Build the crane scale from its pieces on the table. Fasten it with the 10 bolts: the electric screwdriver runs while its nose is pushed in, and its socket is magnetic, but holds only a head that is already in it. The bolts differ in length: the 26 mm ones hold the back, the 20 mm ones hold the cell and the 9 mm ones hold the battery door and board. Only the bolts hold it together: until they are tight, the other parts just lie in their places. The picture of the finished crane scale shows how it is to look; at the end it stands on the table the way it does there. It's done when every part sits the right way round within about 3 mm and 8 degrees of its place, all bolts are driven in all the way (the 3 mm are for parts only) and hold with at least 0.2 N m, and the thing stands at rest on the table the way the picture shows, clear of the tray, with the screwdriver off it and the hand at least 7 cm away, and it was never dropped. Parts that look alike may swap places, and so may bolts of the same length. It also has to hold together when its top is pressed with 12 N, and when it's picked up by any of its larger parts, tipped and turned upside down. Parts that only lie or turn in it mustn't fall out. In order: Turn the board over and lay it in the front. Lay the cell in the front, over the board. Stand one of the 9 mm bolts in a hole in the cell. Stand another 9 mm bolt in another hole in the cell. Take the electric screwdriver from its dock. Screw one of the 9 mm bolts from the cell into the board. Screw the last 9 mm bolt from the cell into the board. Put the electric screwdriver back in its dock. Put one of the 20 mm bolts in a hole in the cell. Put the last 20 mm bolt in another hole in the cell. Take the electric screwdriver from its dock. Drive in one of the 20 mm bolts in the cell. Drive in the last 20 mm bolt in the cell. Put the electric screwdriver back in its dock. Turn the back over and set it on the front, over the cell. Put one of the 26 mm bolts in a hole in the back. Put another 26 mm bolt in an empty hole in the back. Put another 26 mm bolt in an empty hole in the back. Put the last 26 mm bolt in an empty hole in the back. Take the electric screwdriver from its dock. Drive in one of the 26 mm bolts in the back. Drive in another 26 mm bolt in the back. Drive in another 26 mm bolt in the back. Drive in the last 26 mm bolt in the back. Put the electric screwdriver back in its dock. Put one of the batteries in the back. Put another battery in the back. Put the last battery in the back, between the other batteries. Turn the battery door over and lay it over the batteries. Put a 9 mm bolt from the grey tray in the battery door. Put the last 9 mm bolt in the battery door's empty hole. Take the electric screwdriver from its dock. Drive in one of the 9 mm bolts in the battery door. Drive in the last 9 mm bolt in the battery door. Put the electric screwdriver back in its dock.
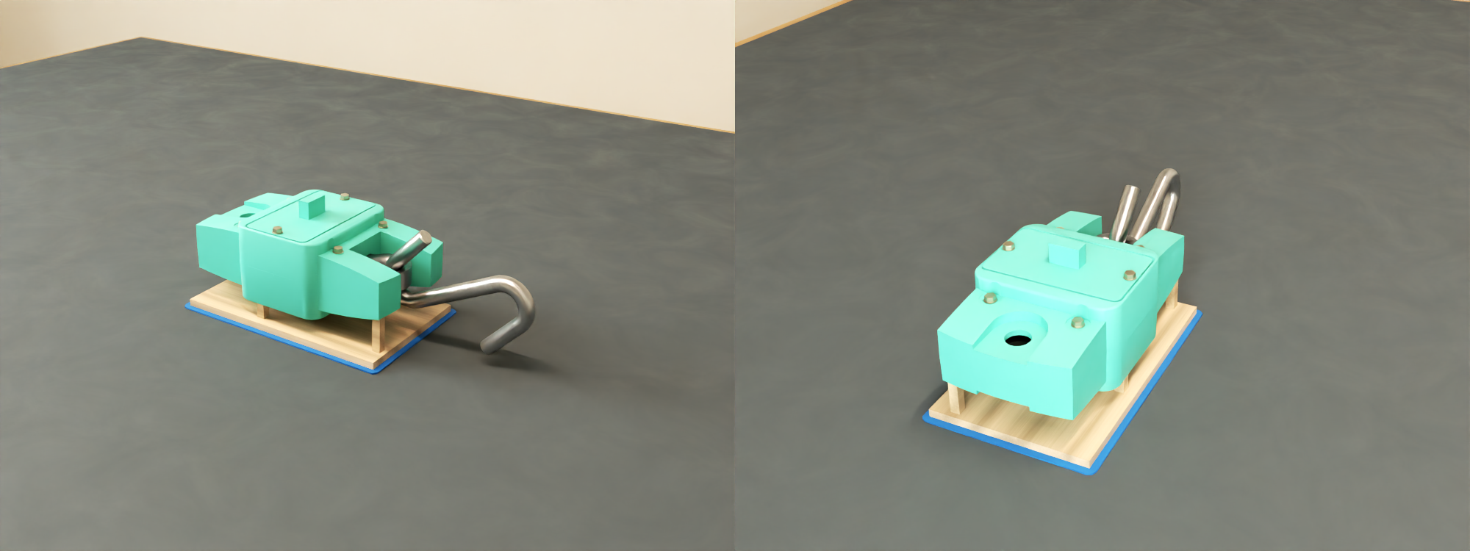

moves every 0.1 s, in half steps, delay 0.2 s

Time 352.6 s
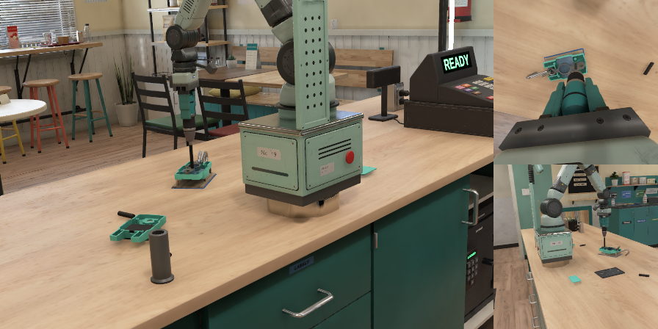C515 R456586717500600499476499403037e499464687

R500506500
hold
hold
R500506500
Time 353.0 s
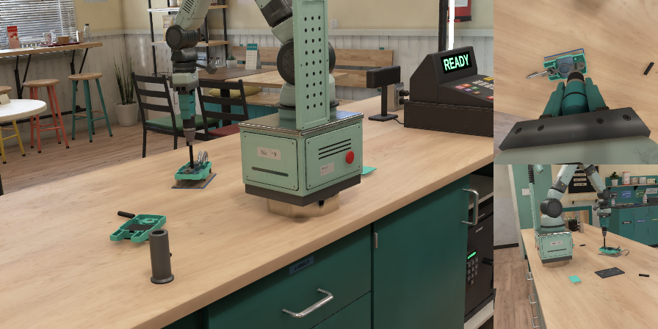C515 R456586717500600499476499403037e499464687

R500508500
hold
hold
hold
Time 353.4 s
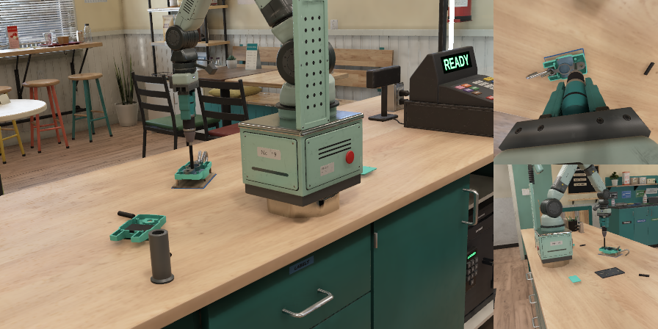C515 R456586717500600499476499403037e498464687

hold
hold
hold
hold
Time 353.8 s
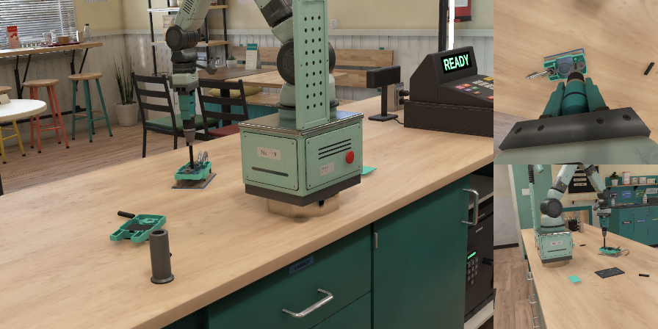C515 R456586717500600499476499403037e498465687

hold
R500506500
hold
hold
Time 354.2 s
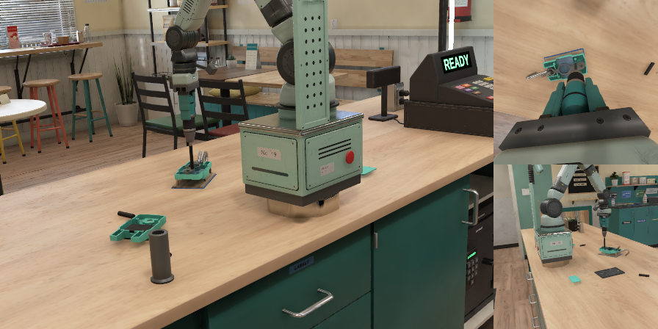C515 R456586717500600499476499403037e498465687

hold
R500506500
hold
hold
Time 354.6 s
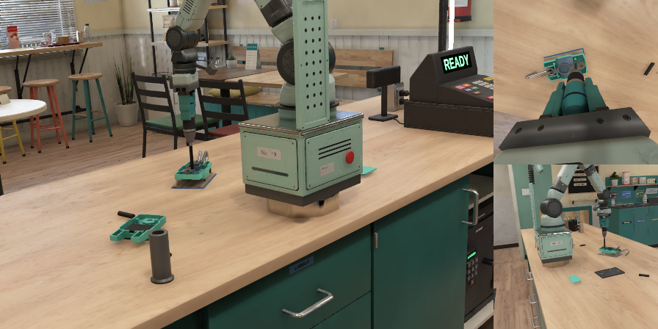C515 R456586717500600500476500403036e498465687

hold
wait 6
R500498500
R500484500
R500480500
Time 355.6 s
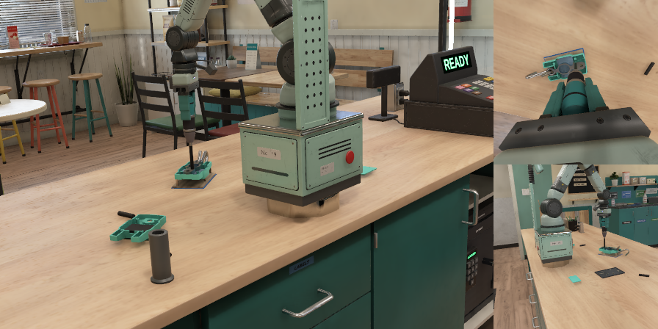C515 R456586717500600499476499403036e498465687

hold
hold
hold
hold
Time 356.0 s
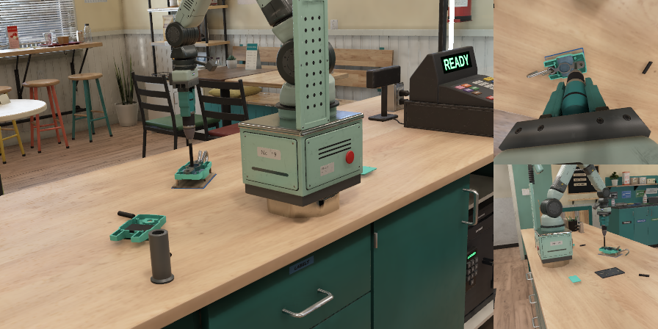C515 R456584717500600499476499403036e500463686

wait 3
R500490500
R498480499
R489480502
R475490504
R475500506
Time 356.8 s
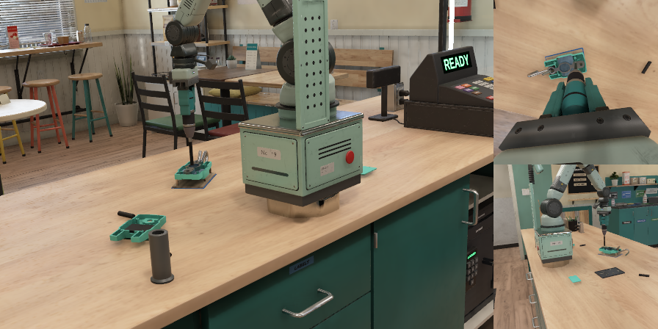C515 R456583717500600499476499403036e501463685

R489508502
R497506501
hold
hold
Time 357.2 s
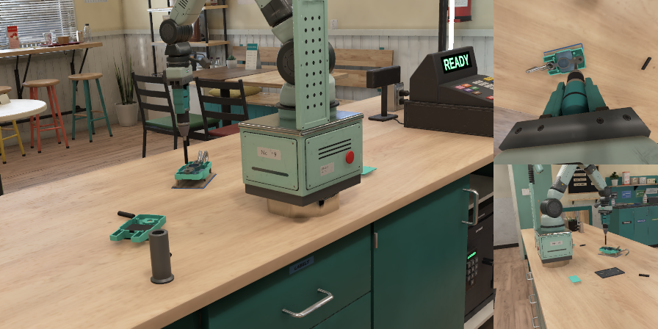C515 R452582717500600499476499403036e499464686

R500498500
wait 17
R499500502
R499502502
R499504502
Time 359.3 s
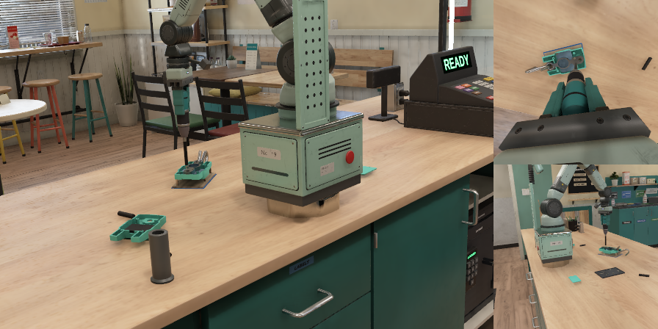C515 R452582717500600499476499403036e498464686

R497504501
R498502499
R499498497
R501498496
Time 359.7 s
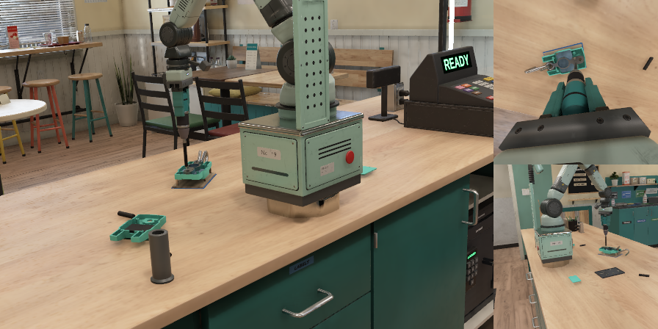C515 R452584718500600499476499403036e498465687

R501498498500500500500
R502500501
hold
R501500503
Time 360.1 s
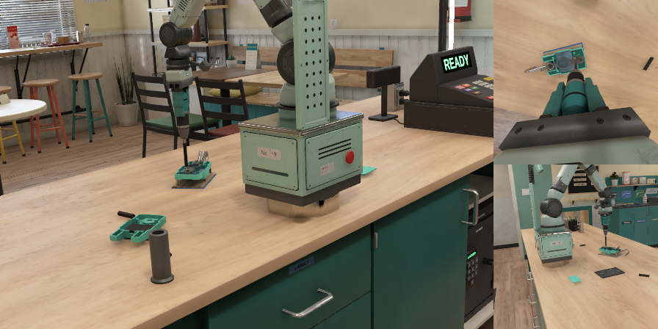C515 R452584717500600500476500403036e497465686

R499500502
R497500501
hold
R498502499
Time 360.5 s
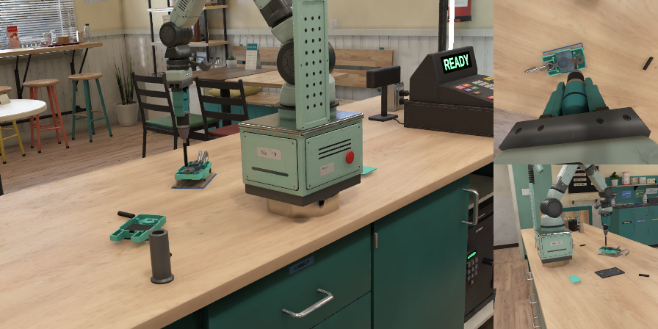C515 R452584718500600499476499403036e498465687

hold
R500504500
R502506501
R502508501
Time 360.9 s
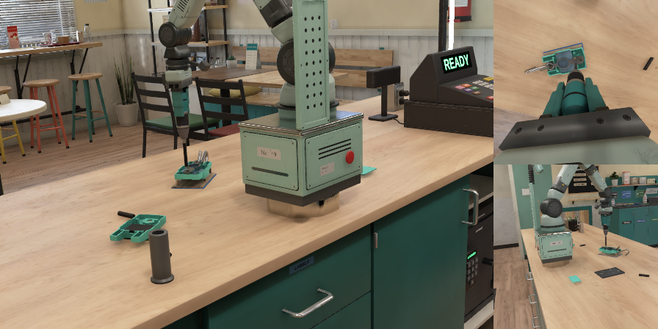C515 R451584718501600500476500403036e497465687

R500508500
hold
R500506500
hold
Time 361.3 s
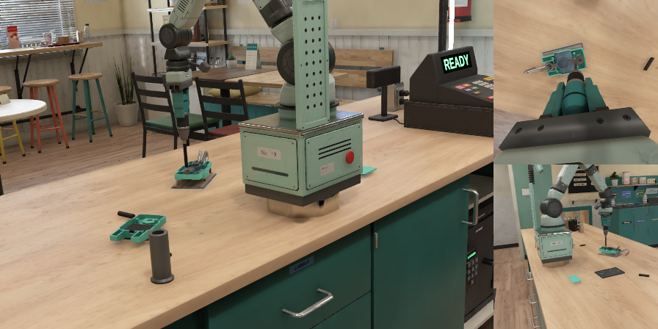C515 R452585718501600499476499403036e497466687

hold
hold
R502506501
hold
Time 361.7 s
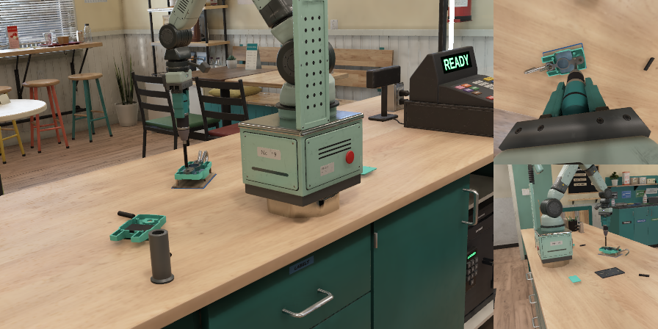C515 R452585718501600499476499403036e497466687

hold
hold
hold
hold
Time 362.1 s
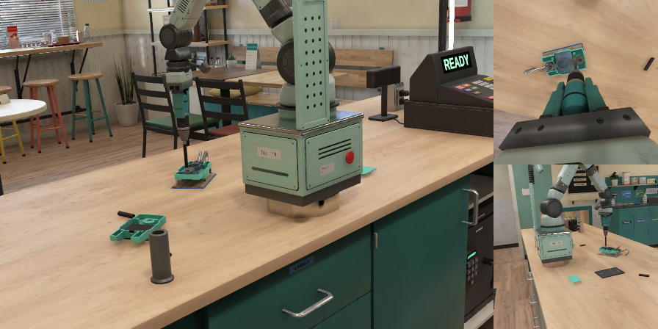C515 R452585718500600499476499403036e497466688

hold
R500506500
hold
hold
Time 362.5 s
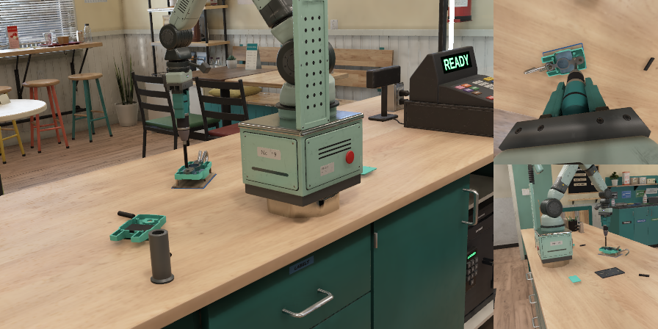C515 R452585718500600499476499403036e497466688

hold
hold
hold
hold
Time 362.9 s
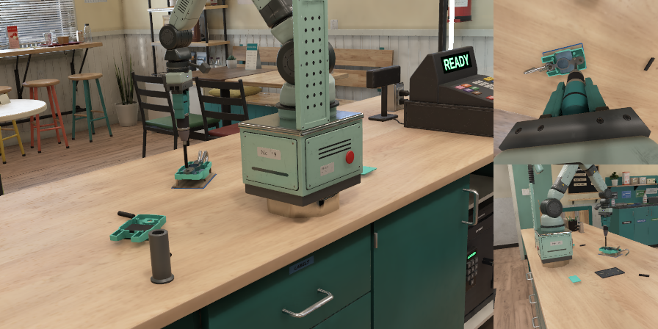C515 R452585718500600499476499403036e496466688

hold
R500506500
hold
hold
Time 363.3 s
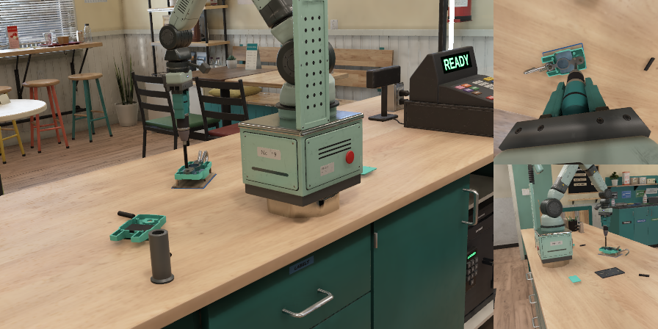C515 R452585718500600499476499403036e496466688

hold
hold
hold
hold
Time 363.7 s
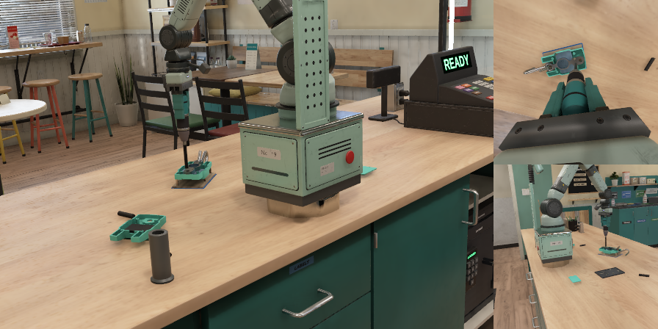C515 R452586718501600499476499403036e496466688

R500506500
hold
hold
hold
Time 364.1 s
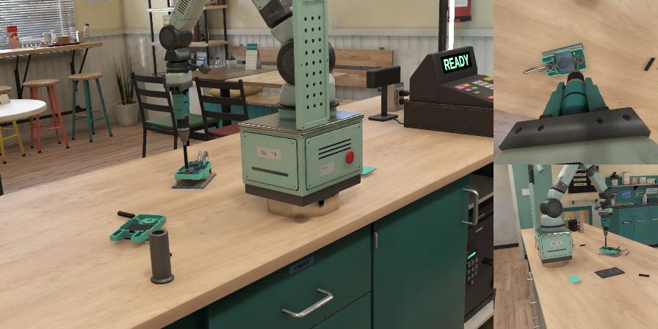C515 R452586718501600499476500403036e496466688

hold
R502506501
hold
R500506500
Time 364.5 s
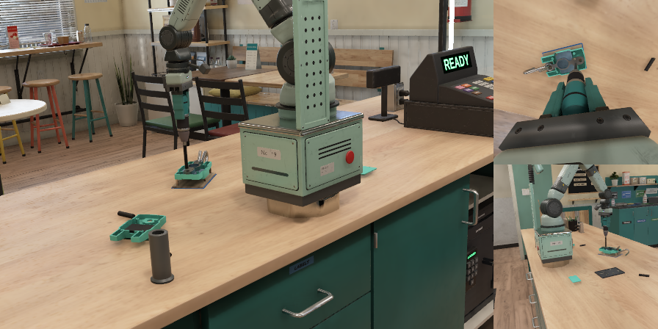C515 R452586718501600499476500403036e496466688

hold
hold
R500506500
hold
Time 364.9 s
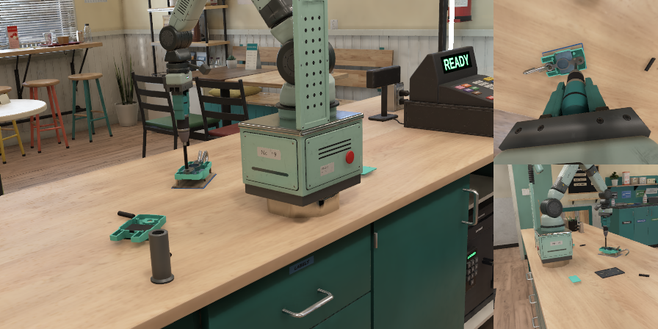C515 R452586718501600499476500403036e496466688

hold
R500506500
hold
hold
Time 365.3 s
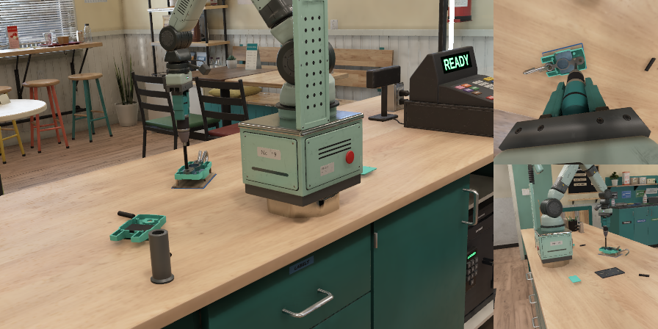C515 R452586718501600499476500403036e496466688

R500506500
hold
hold
hold
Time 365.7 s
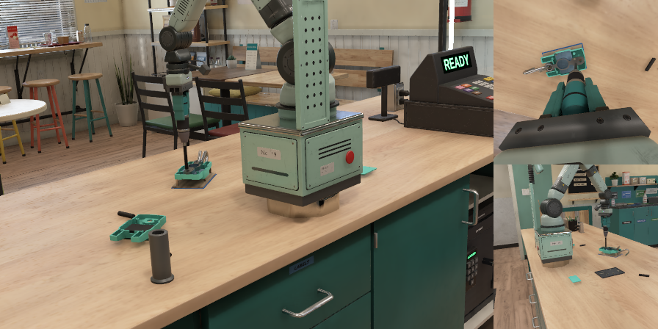C515 R452586718501600499476500403036e496466688

R500506500
hold
hold
hold
